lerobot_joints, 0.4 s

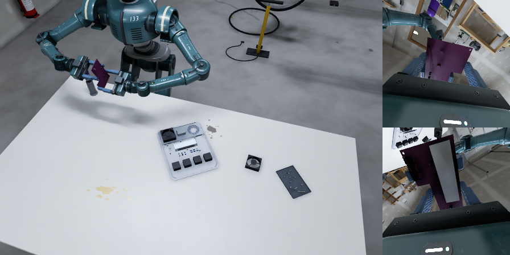R joints 59 48 -64 109 -31 36 -55, 431 -6 302, 0 100 -1, -94 1 34, 63. L joints 63 50 -78 106 -13 35 103, 427 9 253, -1 -100 1, 94 -1 -34, 90. Torso joints 354. Base. Camera 1260 710 1136, -59 -18 -78, -29 96 0
{"right_j1.pos": 59.4, "right_j2.pos": 48.1, "right_j3.pos": -63.8, "right_j4.pos": 109.3, "right_j5.pos": -31.1, "right_j6.pos": 35.6, "right_j7.pos": -54.6, "right_grip.pos": 58, "left_j1.pos": 63.4, "left_j2.pos": 49.8, "left_j3.pos": -78.3, "left_j4.pos": 106.5, "left_j5.pos": -12.8, "left_j6.pos": 35.2, "left_j7.pos": 102.6, "left_grip.pos": 82, "t1.pos": 354.5, "forward.pos": 0.0, "left.pos": 0.0, "turn_left.pos": 0.0}

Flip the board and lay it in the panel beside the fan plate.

{"right_j1.pos": 59.4, "right_j2.pos": 48.1, "right_j3.pos": -63.8, "right_j4.pos": 109.3, "right_j5.pos": -31.1, "right_j6.pos": 35.6, "right_j7.pos": -54.6, "right_grip.pos": 77, "left_j1.pos": 63.4, "left_j2.pos": 49.8, "left_j3.pos": -78.3, "left_j4.pos": 106.5, "left_j5.pos": -12.8, "left_j6.pos": 35.2, "left_j7.pos": 102.6, "left_grip.pos": 71, "t1.pos": 354.5, "forward.pos": 0.0, "left.pos": 0.2, "turn_left.pos": 0.0}
